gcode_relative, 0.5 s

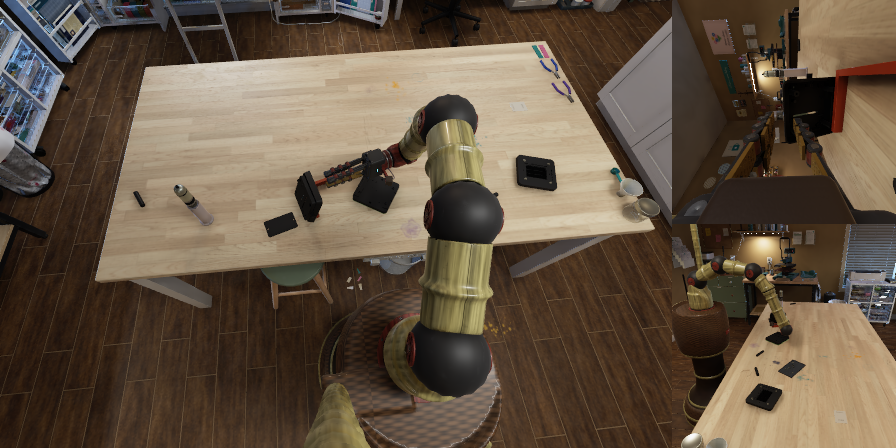R 576 148 129, -31 95 -2, 0 -2 -100, 30. Base. Camera 42 185 958, 41 -4 -91, -9 -100 0

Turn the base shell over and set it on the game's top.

G91 G1 X-1.4 Y1.8 Z-4.7 A2.8 B0.6 C-0.1 S30.4
